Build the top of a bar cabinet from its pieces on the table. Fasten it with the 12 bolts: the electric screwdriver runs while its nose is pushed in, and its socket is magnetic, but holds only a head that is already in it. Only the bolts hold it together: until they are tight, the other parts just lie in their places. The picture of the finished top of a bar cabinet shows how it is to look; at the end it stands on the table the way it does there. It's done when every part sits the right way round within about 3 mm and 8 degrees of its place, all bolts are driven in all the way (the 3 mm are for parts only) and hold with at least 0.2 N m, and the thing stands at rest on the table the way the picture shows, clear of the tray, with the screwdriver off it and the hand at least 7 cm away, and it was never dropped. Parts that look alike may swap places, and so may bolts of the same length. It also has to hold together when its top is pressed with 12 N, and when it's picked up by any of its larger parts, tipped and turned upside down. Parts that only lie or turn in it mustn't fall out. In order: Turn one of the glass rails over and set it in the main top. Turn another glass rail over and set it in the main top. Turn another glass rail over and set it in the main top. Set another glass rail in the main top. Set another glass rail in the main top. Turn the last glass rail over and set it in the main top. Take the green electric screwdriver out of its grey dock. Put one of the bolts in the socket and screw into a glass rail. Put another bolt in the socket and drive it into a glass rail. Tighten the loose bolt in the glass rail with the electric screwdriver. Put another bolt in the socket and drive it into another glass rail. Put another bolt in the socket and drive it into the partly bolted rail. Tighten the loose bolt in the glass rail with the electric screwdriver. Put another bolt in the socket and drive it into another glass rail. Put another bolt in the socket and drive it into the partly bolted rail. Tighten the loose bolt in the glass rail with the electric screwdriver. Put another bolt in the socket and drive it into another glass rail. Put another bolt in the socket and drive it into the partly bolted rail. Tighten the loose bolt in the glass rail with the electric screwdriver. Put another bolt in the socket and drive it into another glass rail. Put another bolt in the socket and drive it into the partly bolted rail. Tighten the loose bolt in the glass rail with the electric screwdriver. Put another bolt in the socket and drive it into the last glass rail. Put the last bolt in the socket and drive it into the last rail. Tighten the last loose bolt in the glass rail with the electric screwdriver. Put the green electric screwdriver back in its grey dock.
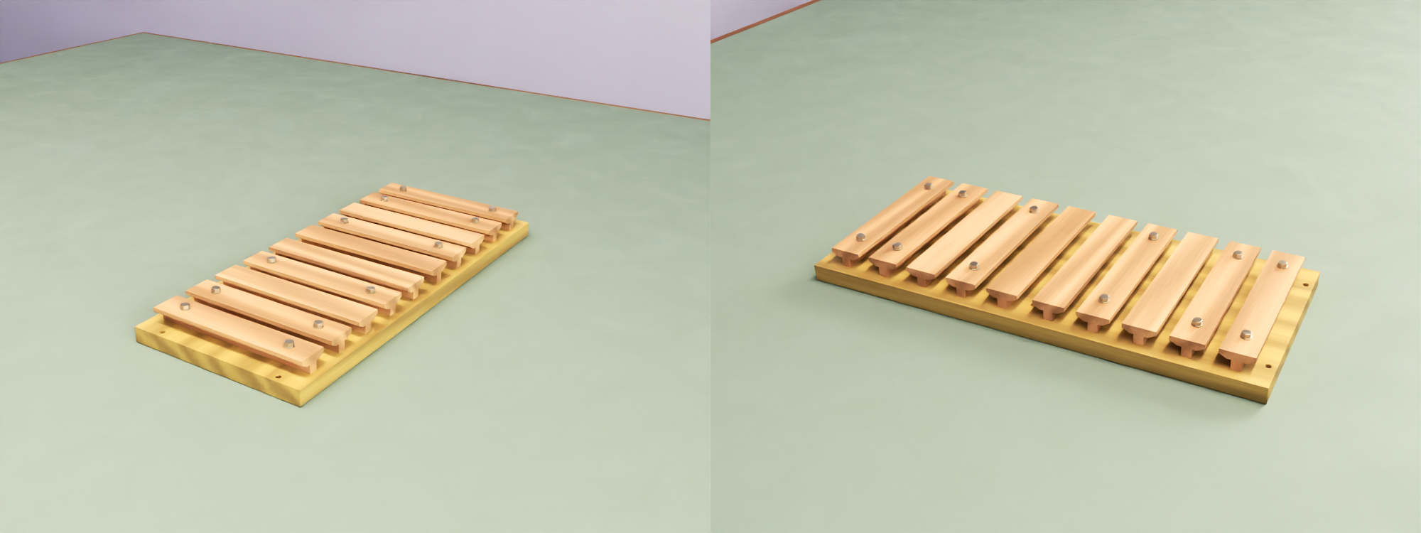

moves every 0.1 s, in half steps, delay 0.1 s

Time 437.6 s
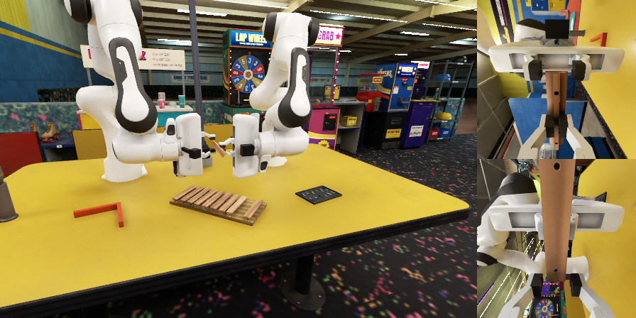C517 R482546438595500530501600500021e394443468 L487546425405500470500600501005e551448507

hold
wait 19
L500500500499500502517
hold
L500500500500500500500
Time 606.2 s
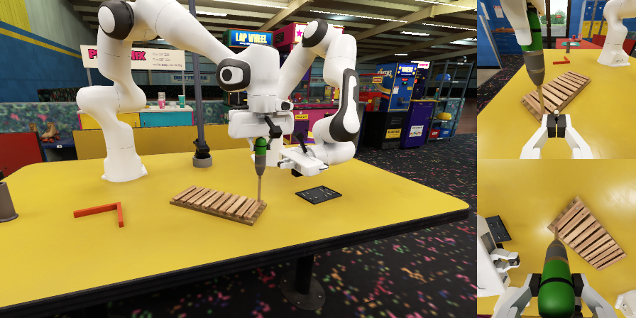C517 R519548427501600506405502469036e415452468 L536566444405511470470500595002e591457519

R493504460523502494500
R491506455525502493500
R488510450528500492500
R486512450528500492500
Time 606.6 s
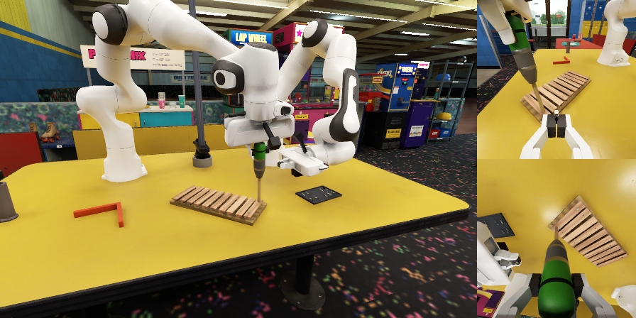C517 R516550417505596527405514471036e415458458 L536566444405511470470500595002e591457519

R488514450527502494500
R491516449527502494500
R494502458520500496500
R496476474
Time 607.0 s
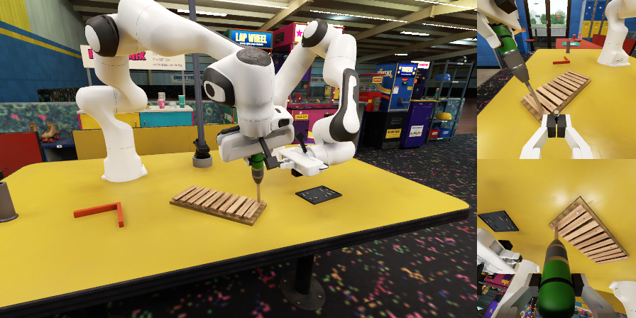C517 R514553408509589544406522475036e415465450 L536566444405511470470500595002e591457519

R496456492487500500500
R487460507462498507500
R483470516448498511500
R482472517444500512500
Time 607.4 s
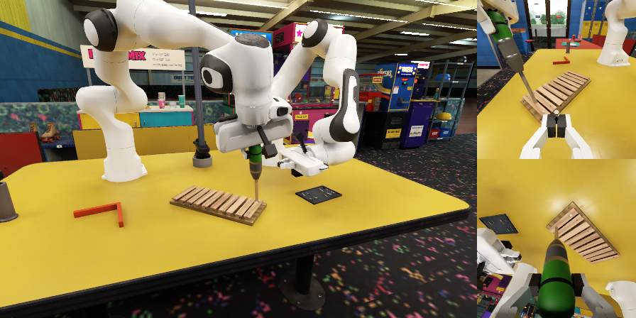C517 R512545408505596526405513470036e413458456 L537566444405511470470500595002e592457519

R484480512453502511500
R491496508469500507500
R493508502484500505500
hold
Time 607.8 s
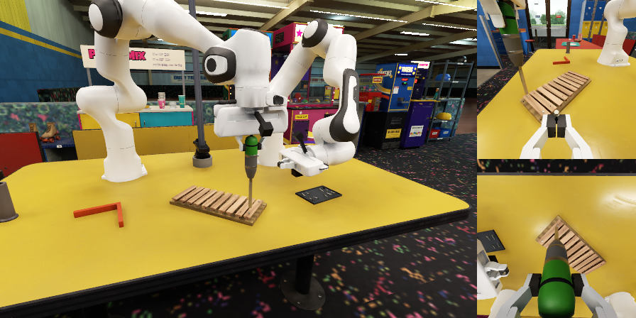C517 R510544409500600502405501469036e411452464 L536566444405511470470500595002e591457519

hold
R500496500
hold
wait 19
R500506500
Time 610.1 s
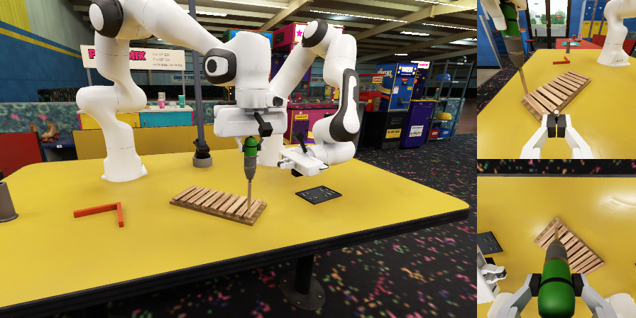C517 R510544409500600501405500469036e412452464 L536566444405511470470500595002e591457519

R500514500
R499518502
R499512502
hold
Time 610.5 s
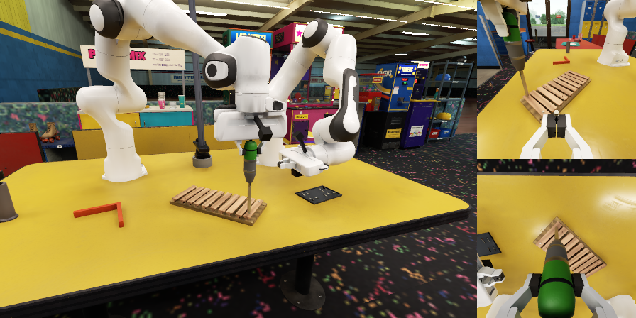C517 R510547410500600501405500469036e412452464 L536566444405511470470500595002e591457519

R498502499
hold
hold
hold
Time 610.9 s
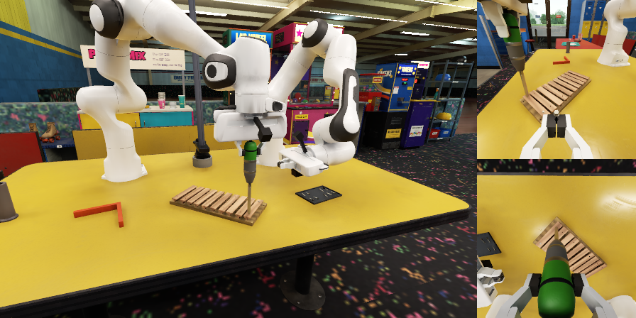C517 R510547409500600501405500469036e412452464 L536566444405511470470500595002e591457519

hold
hold
hold
hold
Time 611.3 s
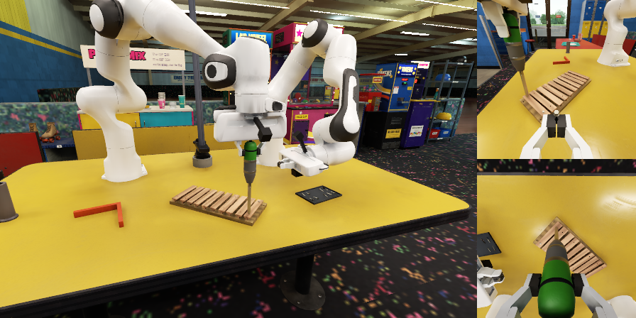C517 R510547409500600501405500469036e412452464 L536566444405511470470500595002e591457519

hold
hold
hold
hold
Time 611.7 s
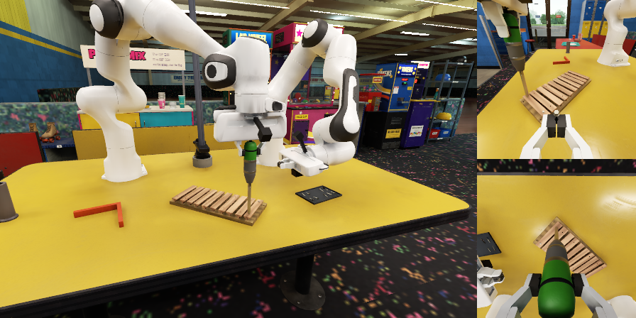C517 R510547409500600501405500469036e412452464 L536566444405511470470500595002e591457519

hold
hold
hold
hold
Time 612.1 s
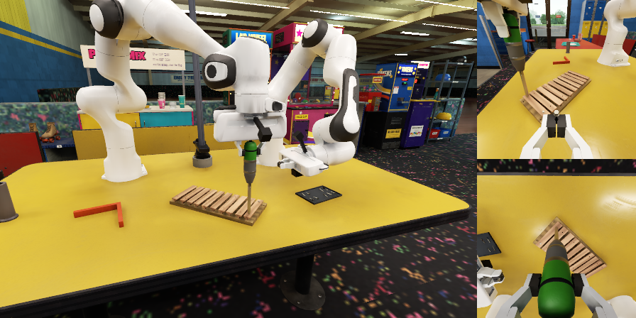C517 R510547409500600501405500469036e412452464 L536566444405511470470500595002e591457519

hold
hold
hold
hold
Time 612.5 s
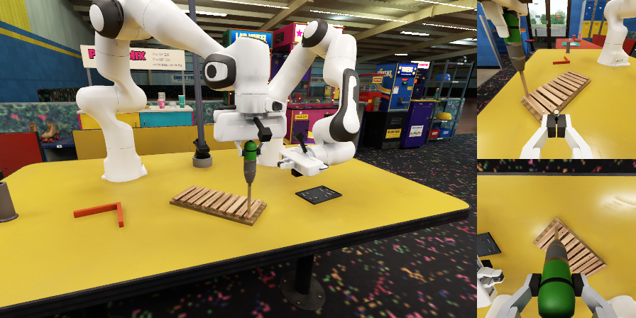C517 R510547409500600501405500469036e412452464 L536566444405511470470500595002e591457519

hold
hold
hold
hold
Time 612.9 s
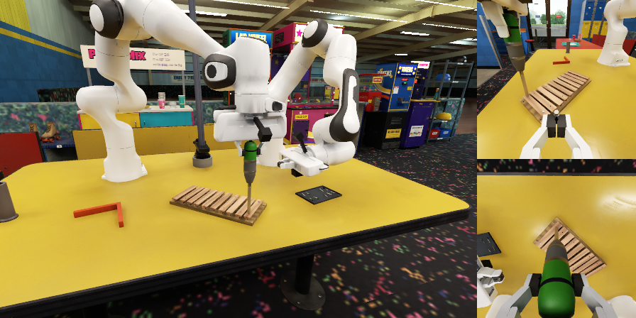C517 R510547409500600501405500469036e412452464 L536566444405511470470500595002e591457519

hold
R500504500
R500508500
R500510500
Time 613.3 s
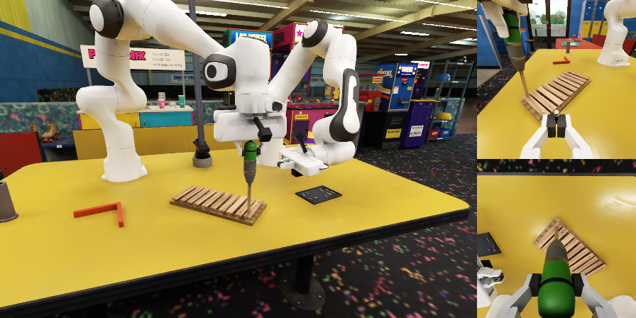C517 R510547409500600501405500469036e412452464 L536566444405511470470500595002e591457519

R500510500
R500512500
R500510500
hold
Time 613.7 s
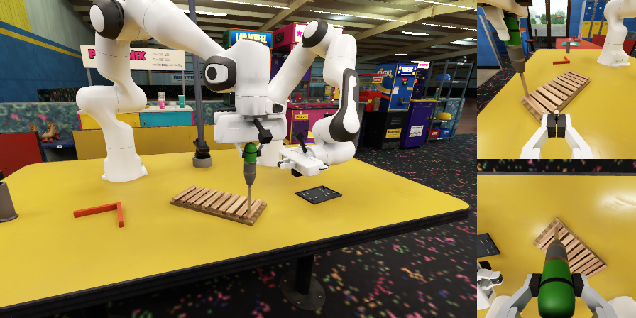C517 R510548409500600501405500469036e413453463 L536566444405511470470500595002e591457519

hold
hold
hold
hold
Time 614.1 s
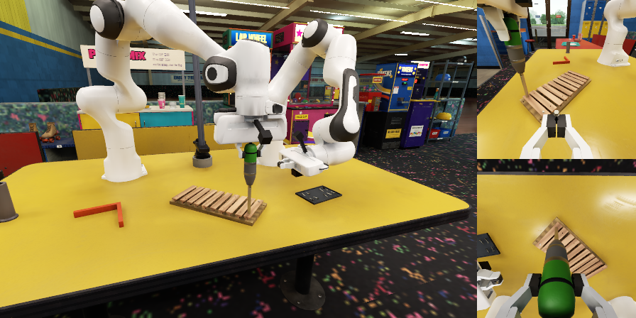C517 R510548409500600501405500469036e413453463 L536566444405511470470500595002e591457519

R499508502
R501508503
hold
hold
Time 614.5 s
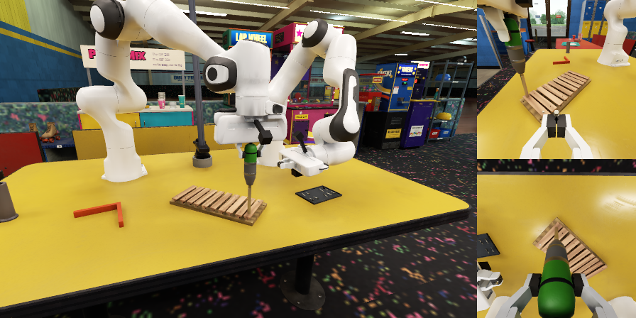C517 R510549409499600501405500469036e413453463 L536566444405511470470500595002e591457519

hold
R499508502
hold
hold
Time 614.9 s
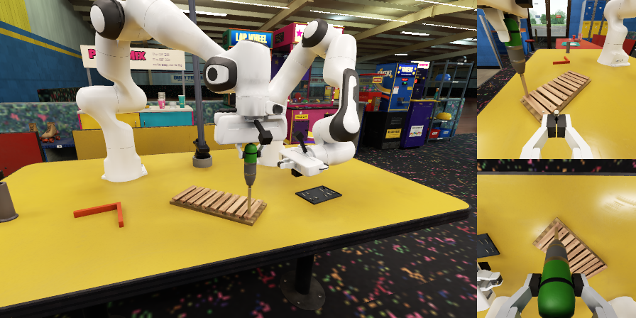C517 R510549410500600501405500469036e413453463 L536566444405511470470500595002e591457519

hold
hold
hold
R500508500
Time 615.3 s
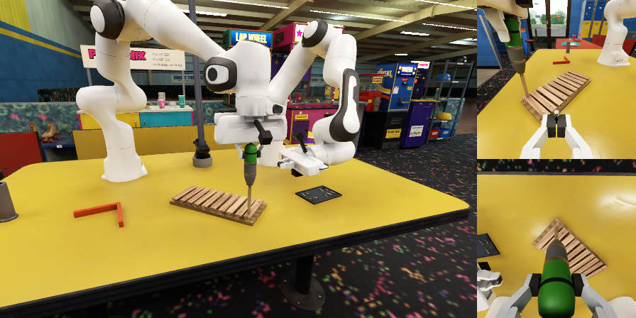C517 R510549410500600501405500469036e413453463 L536566444405511470470500595002e591457519

hold
R500508500
R500508500
hold
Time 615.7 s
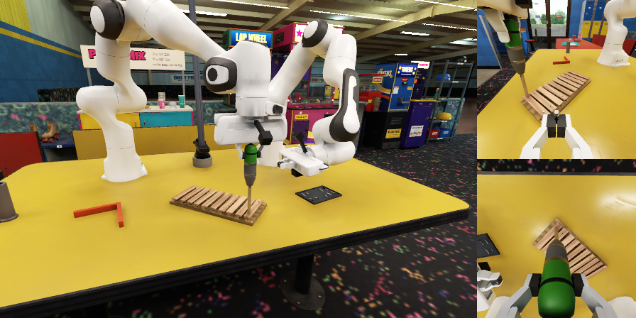C517 R510549409499600501405500469036e413453463 L536566444405511470470500595002e591457519

hold
hold
hold
hold
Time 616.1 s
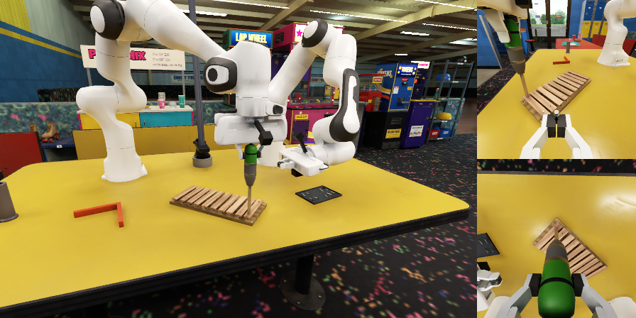C517 R510549409499600501405500469036e413453463 L536566444405511470470500595002e591457519

hold
hold
hold
hold
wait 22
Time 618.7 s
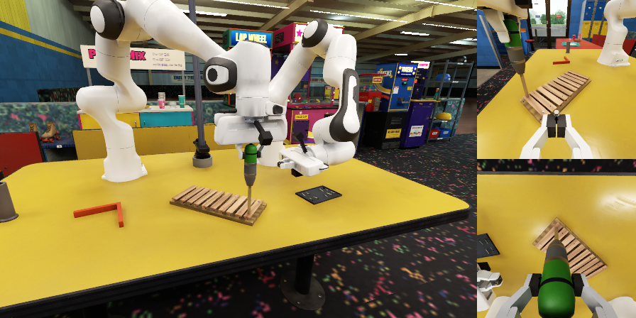C517 R510549409500600501405500469036e413453463 L536566444405511470470500595002e591457519

hold
hold
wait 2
R500506500
R500500500
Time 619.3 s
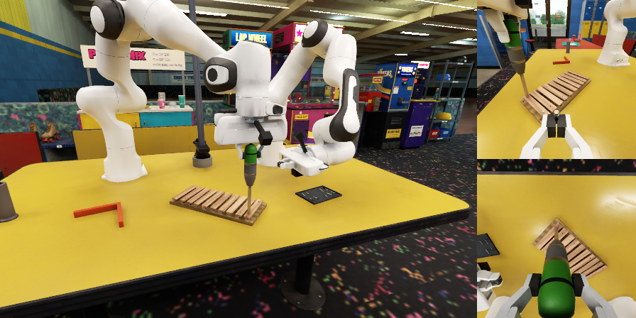C517 R510549409500600501405500469036e413453463 L536566444405511470470500595002e591457519

R499496497
R497496489507500498500
R493498477514500496500
R490500465520502496500
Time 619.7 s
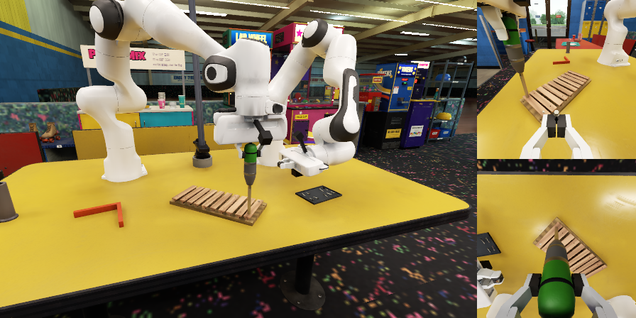C517 R509548407501600507405503469036e412454461 L536566444405511470470500595002e591457519

R492502460523502494500
R491506453525500495500
R491510449527500494500
R491514447527502494500
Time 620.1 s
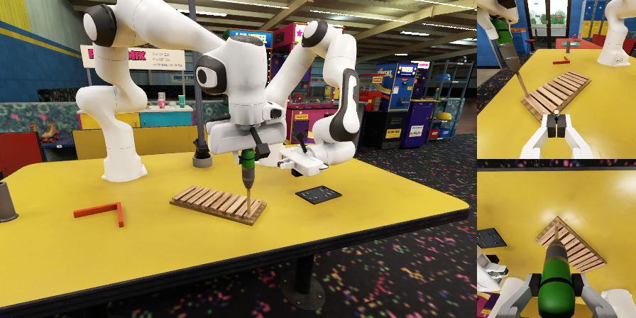C517 R507549398505596527405513471036e413461452 L536566444405511470470500595002e591457519

R491516449527502494500
R492516451525500493500
R492510458523500494500
R497482476
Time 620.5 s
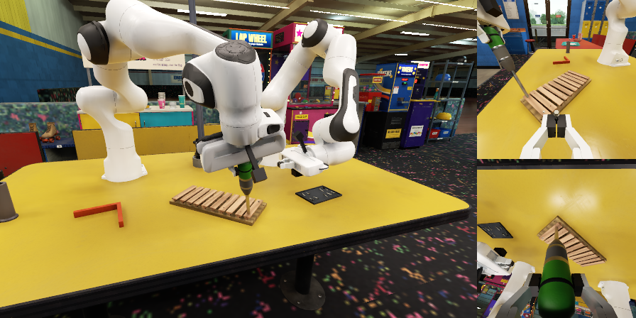C517 R505553389509589545406522474036e414471443 L536566444405511470470500595002e591457519

R506452502499500497500
R522430532487500500500
R532432554482498503500
R539434571480498504500
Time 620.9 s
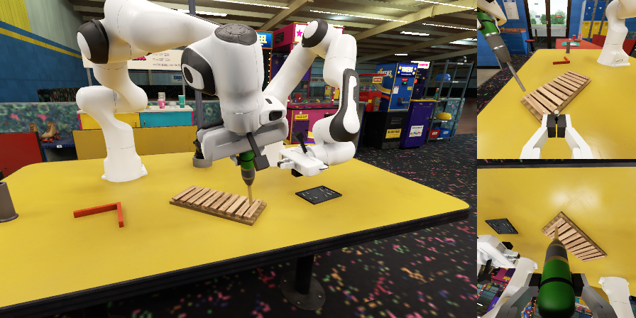C517 R509542393509591541406521473036e414467446 L537566444405511470470500595002e592457519

R538436574478498504500
R539434577478500504500
R540434575477500506500
R538432573477500506500
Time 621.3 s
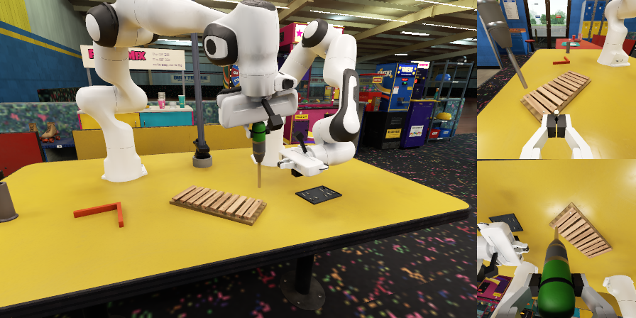C517 R517528409505597526405513471036e413456458 L536566444405511470470500595002e591457519

R539432571477498506500
R541432569478500504500
R543436572480500504500
R544440574480500504500
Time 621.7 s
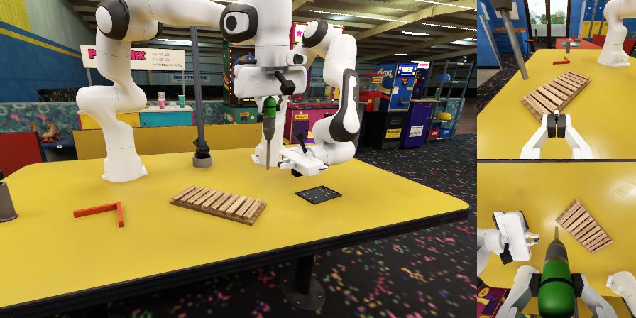C517 R524516422502599511405506469036e414453466 L536566444405511470470500595002e591457519

R547450579484500504500
R547470584491500501500
R545494577496500501500
R530514551
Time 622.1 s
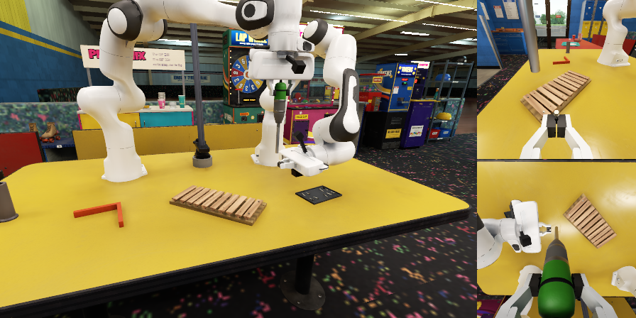C517 R535508441500600501405500469036e420453474 L536566444405511470470500595002e591457519

R516520524
R505512504
hold
hold
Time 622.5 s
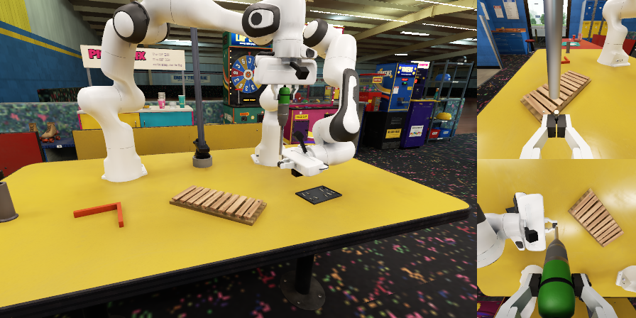C517 R537511444500600501405500469036e421454474 L537566444405511470470500595002e591457519

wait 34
L500500500500500500505
hold
hold
hold
hold
hold
hold
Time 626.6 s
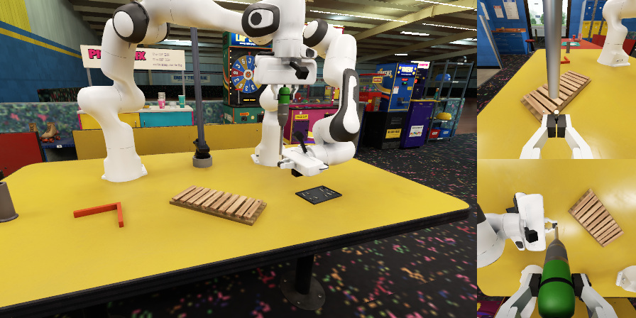C517 R537511444500600501405500469036e421454474 L537566444405511470470500595002e591457519

hold
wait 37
R499504502
R499512502
R499522504
